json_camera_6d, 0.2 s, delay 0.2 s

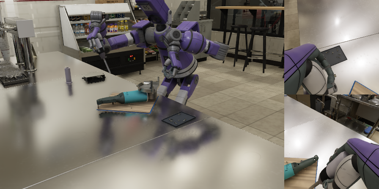R -249 -265 1557, 38 91 19, -53 38 -76, 29, tips 15 23 124, 23 67 126, 5 67 125, -10 43 55. L 121 -89 1365, -49 82 29, -57 -56 60, 0, tips 18 -39 106, 19 -51 108, 7 -45 63, -10 -43 56. Base. Camera 572, -2 -94 -34
{"right": {"position": [-0.249, -0.265, 1.557], "rotation": [0.757, -0.191, -0.625, -0.531, 0.379, -0.758], "gripper": 0.029, "thumb": [0.015, 0.023, 0.124], "index": [0.023, 0.067, 0.126], "middle": [0.005, 0.067, 0.125], "ring": [-0.010, 0.043, 0.055]}, "left": {"position": [0.121, -0.089, 1.365], "rotation": [-0.658, -0.127, -0.743, -0.571, -0.559, 0.601], "gripper": 0.000, "thumb": [0.018, -0.039, 0.106], "index": [0.019, -0.051, 0.108], "middle": [0.007, -0.045, 0.063], "ring": [-0.010, -0.043, 0.056]}, "base": [0.000, 0.000, 0.000]}

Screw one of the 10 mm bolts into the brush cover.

{"right": {"position": [-0.247, -0.295, 1.552], "rotation": [0.640, -0.273, -0.718, -0.594, 0.416, -0.688], "gripper": 0.015, "thumb": [0.017, 0.053, 0.115], "index": [0.021, 0.051, 0.121], "middle": [0.005, 0.054, 0.120], "ring": [-0.010, 0.043, 0.055]}, "left": {"position": [0.044, -0.112, 1.425], "rotation": [-0.752, -0.333, -0.569, -0.135, -0.767, 0.627], "gripper": 0.000, "thumb": [0.020, -0.051, 0.099], "index": [0.022, -0.040, 0.100], "middle": [0.007, -0.044, 0.064], "ring": [-0.010, -0.042, 0.056]}, "base": [0.000, 0.000, 0.000]}
